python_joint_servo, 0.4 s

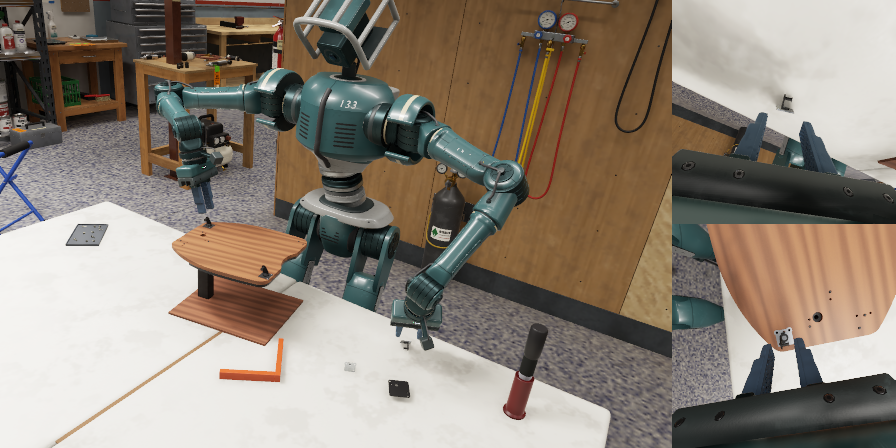R joints 80 61 -86 120 -86 77 -43, 378 -194 237, -4 25 -97, 98 18 0, 26. L joints 80 67 -125 89 -69 68 38, 295 390 54, -45 -23 -87, 46 -89 0, 41. Torso joints 460. Base. Camera 1336 731 808, -80 -44 -41, -52 85 10
right.servo_j([1.399, 1.071, -1.499, 2.095, -1.509, 1.352, -0.753])
right.gripper.move(0.026)
left.servo_j([1.404, 1.176, -2.174, 1.549, -1.199, 1.192, 0.661])
left.gripper.move(0.041)
torso.move(0.460)
base.move(0.000, 0.000, 0.000)

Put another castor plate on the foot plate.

right.servo_j([1.426, 1.072, -1.475, 2.096, -1.474, 1.388, -0.749])
